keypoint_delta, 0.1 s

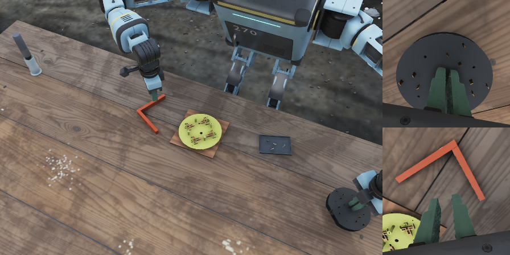R -162 957 827, 0 100 0, -35 0 94, 17. L 465 988 409, -17 98 4, 34 10 -93, 5. Base. Camera 1068, -2 82 58, 100 3 0

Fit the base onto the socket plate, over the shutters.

R500500500499500504502500496 L500488500499499504502500496 B500500500
